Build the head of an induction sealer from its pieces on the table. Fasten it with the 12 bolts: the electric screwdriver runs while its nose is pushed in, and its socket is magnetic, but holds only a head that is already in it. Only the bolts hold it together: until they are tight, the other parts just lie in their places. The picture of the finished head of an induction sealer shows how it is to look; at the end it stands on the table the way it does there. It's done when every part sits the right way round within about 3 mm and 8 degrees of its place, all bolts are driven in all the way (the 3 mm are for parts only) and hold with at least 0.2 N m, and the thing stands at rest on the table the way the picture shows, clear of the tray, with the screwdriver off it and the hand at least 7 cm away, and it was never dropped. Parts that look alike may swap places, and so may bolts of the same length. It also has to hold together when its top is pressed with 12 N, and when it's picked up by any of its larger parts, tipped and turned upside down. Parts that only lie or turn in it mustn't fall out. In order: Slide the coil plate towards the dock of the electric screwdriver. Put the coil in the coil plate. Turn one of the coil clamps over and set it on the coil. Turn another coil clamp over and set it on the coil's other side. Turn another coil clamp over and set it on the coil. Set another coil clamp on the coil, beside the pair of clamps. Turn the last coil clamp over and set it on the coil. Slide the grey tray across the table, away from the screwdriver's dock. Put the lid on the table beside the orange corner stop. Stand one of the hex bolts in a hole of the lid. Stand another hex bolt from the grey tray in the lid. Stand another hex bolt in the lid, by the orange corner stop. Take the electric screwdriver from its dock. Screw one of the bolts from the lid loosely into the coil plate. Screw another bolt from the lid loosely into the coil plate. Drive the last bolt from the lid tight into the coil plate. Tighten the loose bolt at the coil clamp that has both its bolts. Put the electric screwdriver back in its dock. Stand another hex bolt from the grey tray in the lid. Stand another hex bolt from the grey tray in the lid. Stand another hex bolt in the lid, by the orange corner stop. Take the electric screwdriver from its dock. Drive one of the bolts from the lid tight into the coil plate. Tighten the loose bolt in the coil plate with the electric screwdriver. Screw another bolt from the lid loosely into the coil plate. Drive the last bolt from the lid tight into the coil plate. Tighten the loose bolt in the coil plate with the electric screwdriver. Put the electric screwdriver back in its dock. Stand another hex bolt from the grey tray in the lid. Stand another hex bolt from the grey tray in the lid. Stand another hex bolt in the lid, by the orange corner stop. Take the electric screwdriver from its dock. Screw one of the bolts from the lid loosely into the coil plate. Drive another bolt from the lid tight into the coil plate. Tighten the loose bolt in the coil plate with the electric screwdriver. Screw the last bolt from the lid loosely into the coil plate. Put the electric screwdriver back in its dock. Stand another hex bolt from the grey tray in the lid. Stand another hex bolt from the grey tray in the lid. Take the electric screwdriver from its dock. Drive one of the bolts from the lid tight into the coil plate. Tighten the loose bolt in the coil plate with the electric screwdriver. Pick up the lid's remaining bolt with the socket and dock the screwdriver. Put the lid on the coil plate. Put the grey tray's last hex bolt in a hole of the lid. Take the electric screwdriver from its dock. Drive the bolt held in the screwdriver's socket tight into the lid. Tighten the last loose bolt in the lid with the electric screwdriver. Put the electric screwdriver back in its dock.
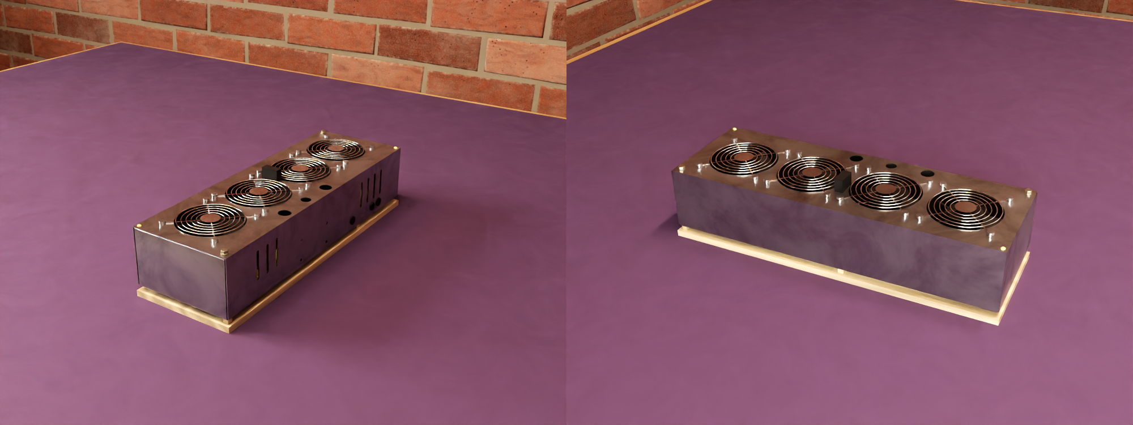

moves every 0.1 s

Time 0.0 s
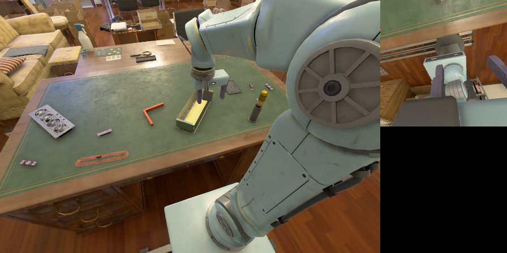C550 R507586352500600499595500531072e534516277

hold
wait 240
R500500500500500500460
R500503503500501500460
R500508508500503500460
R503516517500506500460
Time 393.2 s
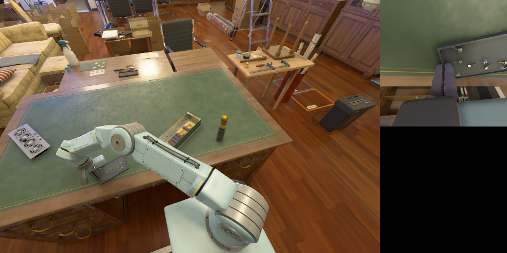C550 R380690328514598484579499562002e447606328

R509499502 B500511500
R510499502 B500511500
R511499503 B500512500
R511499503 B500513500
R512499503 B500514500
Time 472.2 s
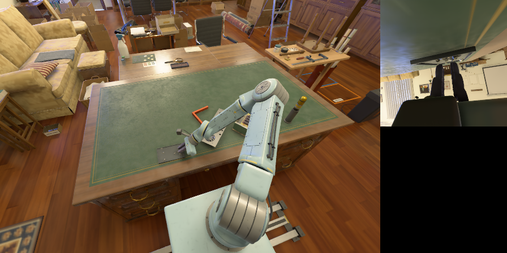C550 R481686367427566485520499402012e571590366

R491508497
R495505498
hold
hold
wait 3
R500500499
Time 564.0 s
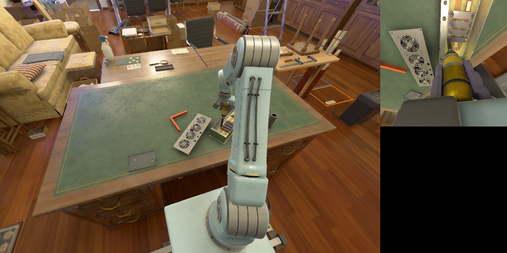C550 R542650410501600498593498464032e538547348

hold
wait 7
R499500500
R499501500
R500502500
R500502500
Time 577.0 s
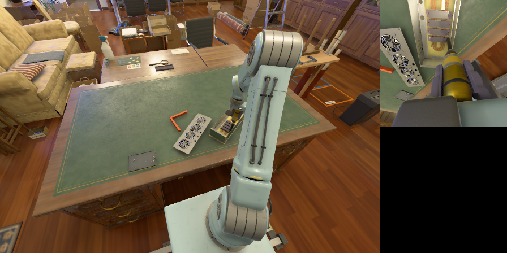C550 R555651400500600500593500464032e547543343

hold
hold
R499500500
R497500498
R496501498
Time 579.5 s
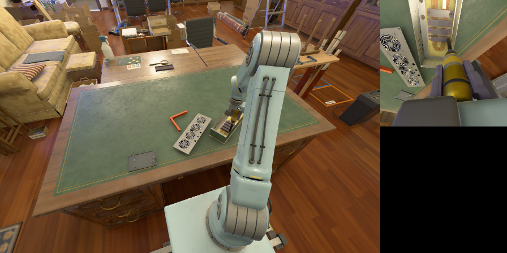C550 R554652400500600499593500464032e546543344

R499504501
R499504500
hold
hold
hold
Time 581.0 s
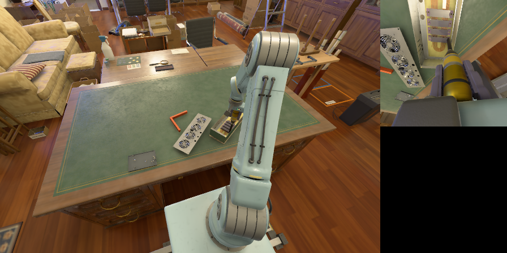C550 R554653400500600499593499464032e546543344

hold
hold
R500503500
hold
hold
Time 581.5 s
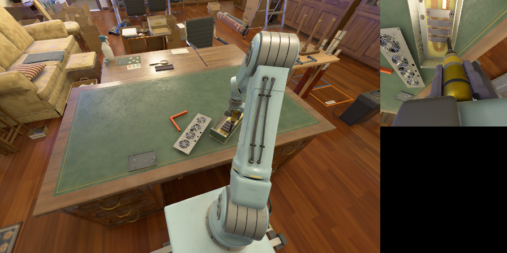C550 R554653400500600499593500464032e546543344

R500503500
hold
hold
R500504500
hold
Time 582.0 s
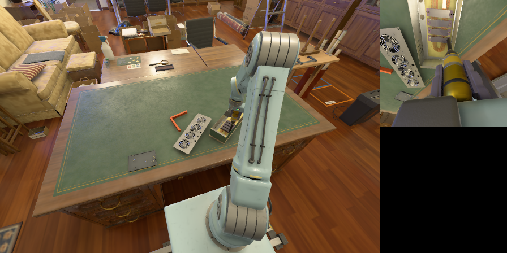C550 R554653400500600499593500464032e546543344

hold
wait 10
R500501500
R500498500
R500498500
hold
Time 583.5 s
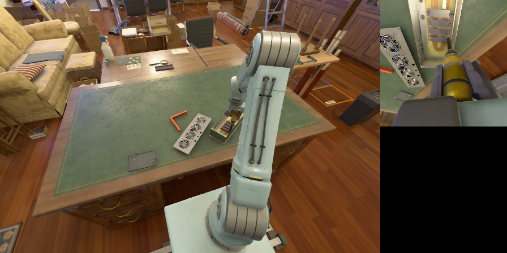C550 R554652400500600499593500464032e546543344

R500502500
R500505501
hold
R500504501
hold
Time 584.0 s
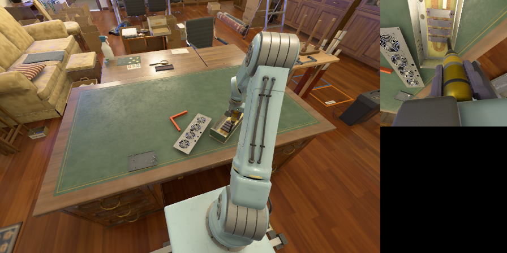C550 R554653401500600499594500465032e546544345

hold
hold
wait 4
R500501501
R500498501
R501496501
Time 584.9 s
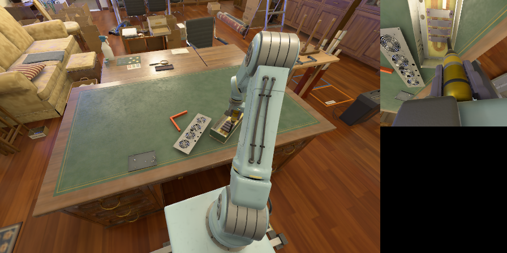C550 R554652400500600499593500464032e546543344

R501497501
R500496501
R499496501
hold
hold
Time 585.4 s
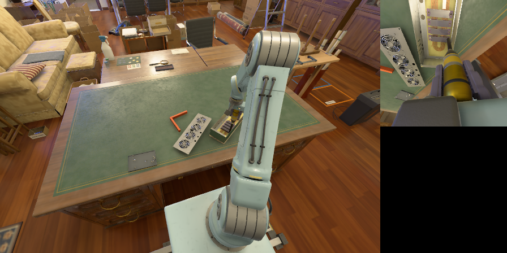C550 R554652401500600499593500464032e546543344

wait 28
R500495501
R499488501
R499478501
R500469500
R501469499
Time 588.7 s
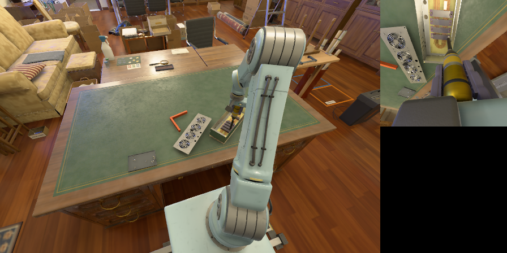C550 R554645401500600500593500464032e545539339

R501477499
R507485501
R517490502
R529491504
R539491508
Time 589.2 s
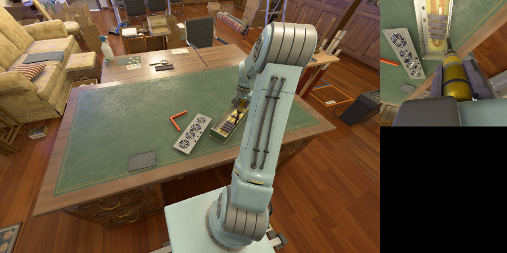C550 R561635402500600500593500464032e548537336

R546490509
R550490507
R552489506
R551488508500500499500
R551487508
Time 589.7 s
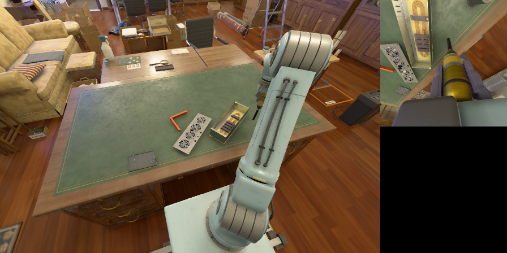C550 R588629407500600500593500464032e560542339

R551488506
R551488505
R548489507
R540491508
R528495506
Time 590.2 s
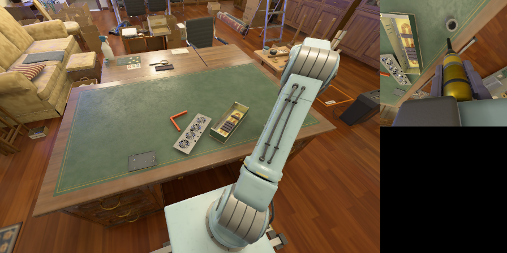C550 R612624410500600499593500464032e573552343

R516497503
hold
R501499500
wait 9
R500500501
R501503503
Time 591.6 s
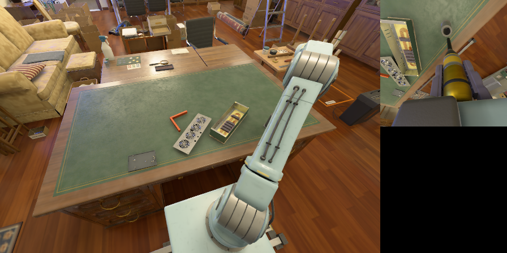C550 R618623412500600500593500464032e575555344

R502507506
R503513509
R503520511
R502528510
R501533506
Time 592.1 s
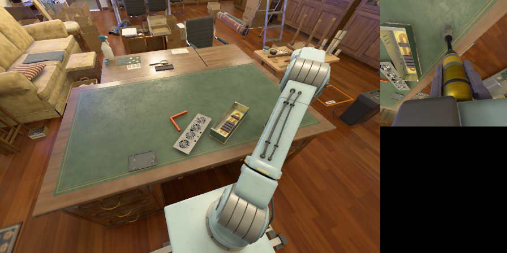C550 R619632416500600500593500464032e577562348

R500536503e507515506
R499535501
R500533500
R501529500
R501522499
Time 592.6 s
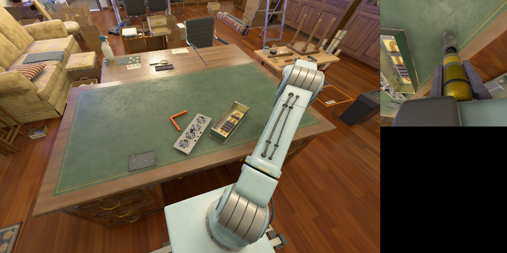C550 R619651417500600500593500464032e580569352

R501514498
R500508498
R500509499
R500509499498500500500
hold
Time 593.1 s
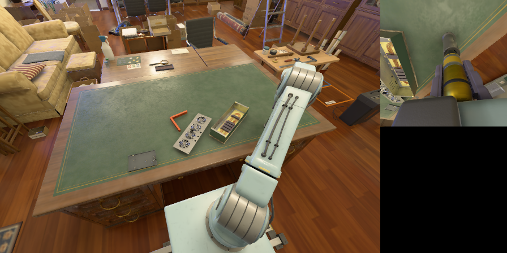C550 R619653417501600500593499464032e581570353

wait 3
R500507499
R499503500
R498502500
R498502499
R498502497
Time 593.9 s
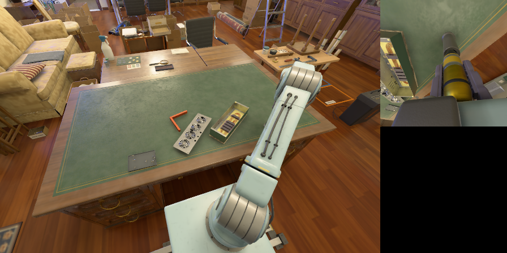C550 R619653417501600500593499464032e580570352

R498502496
R500502496
R503500498
R503499500
R503499502
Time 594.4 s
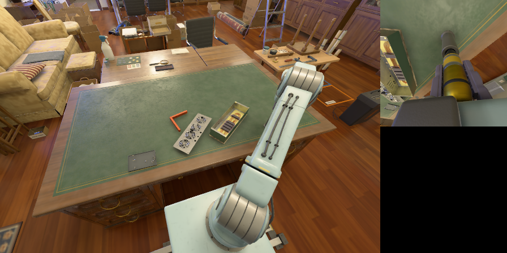C550 R619654416500600499593500464032e581570352

R501499503
R500499503
R499499503
R498499502
R498501501
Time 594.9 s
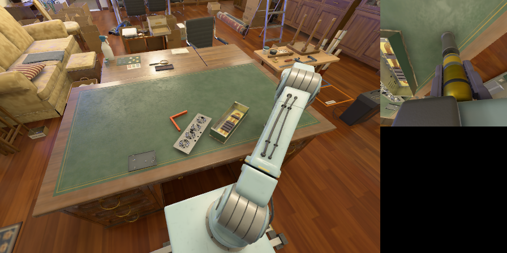C550 R619654417500600498593499464032e580571353

R499502500
R500503499
R501503500
R501502500
hold
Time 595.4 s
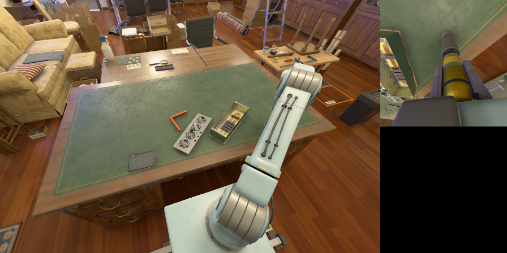C550 R619655416500600499593499464032e581571353

R500501501
hold
hold
R500502501501500500515
R500502501501500500509
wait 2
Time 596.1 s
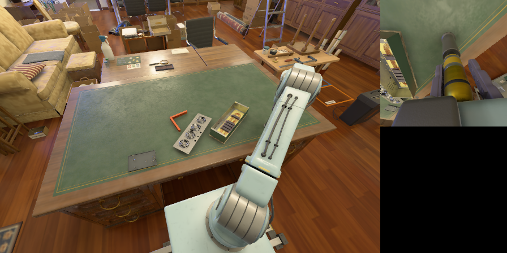C550 R619655416500600499593500464042e581571353

hold
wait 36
R499496500
R498489500
R498479500
R500468501
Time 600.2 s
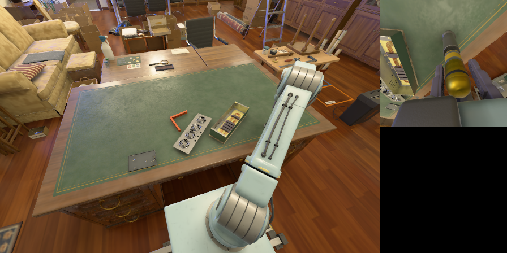C550 R619651416500600500593500464042e580568352

R501462501
R500466500
R497475498499498501500
R492485496498495501500
R482491493498491501500
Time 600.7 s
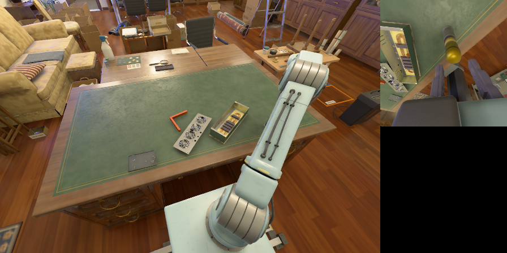C550 R617635416500600498594500467042e577562349

R469493488496486501500
R458492484495481501470
R453492481494477501500
R451494479493476500500
R451496479493476499500
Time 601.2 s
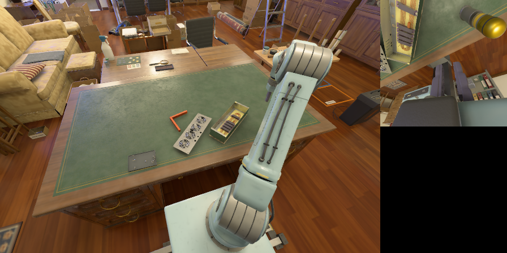C550 R595631407501599489600500503010e566548343

R450498480493476499500
R451499479493476499500e479481489
R452499479493476499500
R451496480494476498500
R449495481494475497500
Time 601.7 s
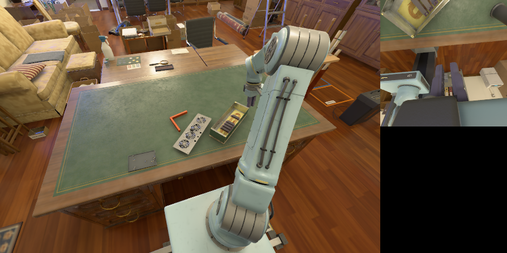C550 R569630395511597479588500547012e553538336

R452497480494476496500
R455498480494476496500
R454495481495476496500
R453494481496476495500
R451496480496476494500
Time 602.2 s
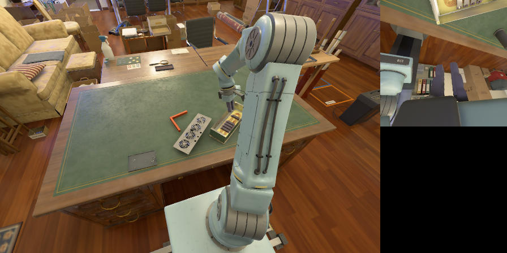C550 R543628384529594480558500582012e539531330

R448498480496476494500
R448499480497476494500
R450499480498476494500
R452501480498476494500
R453503481499476494500
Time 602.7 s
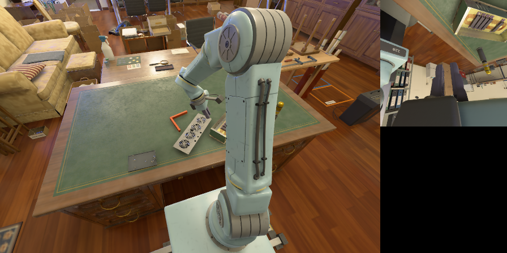C550 R519627374545589491520500598012e524528324

R452503481500476494500
R452503481500476493500e477502497
R451504481500475493500
R453503483501476494500
R452502483502476494500
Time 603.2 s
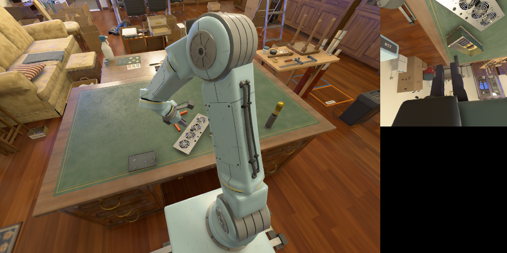C550 R493629364555582514473501596012e510530321

R449502484503476494500
R448503485503476494500
R450502485503476495500
R452502485504476495500
R455506485505477496500
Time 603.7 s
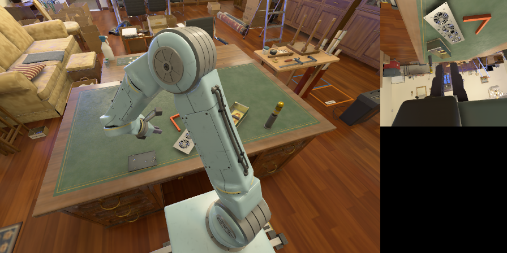C550 R463630354549574547430501571012e493534317

R461515486504481497500
R469525489503485498500e471519505
R477538492502489498500
R485548494502492499500
R488553495502494500500
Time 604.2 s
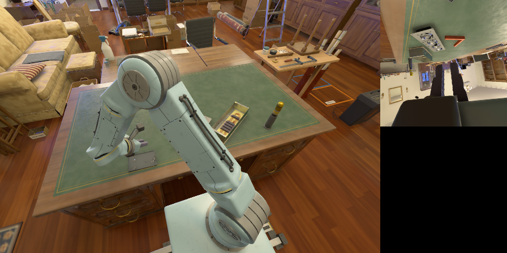C550 R447646349537569562414501551012e476546320

R488554494501495500500
R487553494501495500500e468542511
R487551495501494499500
R488548497501495499500
R491541498501496500500
